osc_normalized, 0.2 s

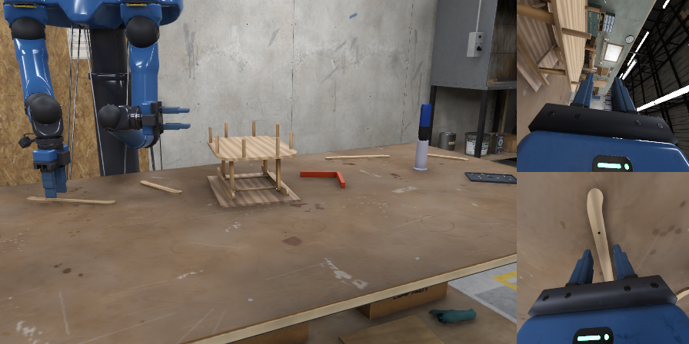R 574 109 33, 0 0 -100, -100 5 0, 38. L 430 446 218, -1 100 0, 0 0 100, 34. Base. Camera 1684 775 406, -96 -9 -26, -9 100 0

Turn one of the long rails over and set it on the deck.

[-0.002, 0.006, -0.083, 0.000, 0.000, 0.000, 0.18, 0.000, 0.000, 0.000, 0.000, 0.000, 0.000, 0.27, 0.000, 0.000, 0.000]
